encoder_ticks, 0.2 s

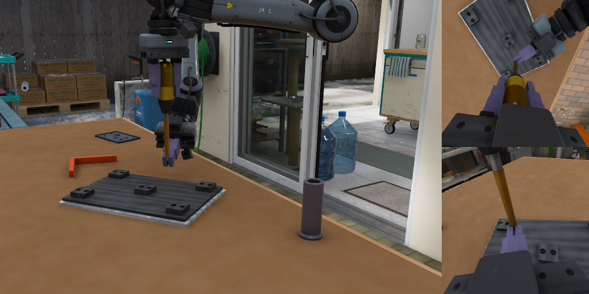R joints 2 12 -76 69 12 10 12, 251 152 100, 43 83 -36, 88 -47 0, 2. L joints -27 5 -14 130 -8 -103 -58, 257 165 257, 0 0 -100, -99 -15 0, 35. Torso joints 648. Base. Camera 517 1144 400, -36 -90 -26, -93 37 1
2069,2188,1184,2832,2179,2162,2180,2,1744,2104,1885,3528,1952,873,1387,35,648,0,0,2048

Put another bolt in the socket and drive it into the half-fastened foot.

2069,2188,1184,2831,2179,2163,2180,14,1744,2103,1885,3529,1952,872,1384,26,648,0,0,2048
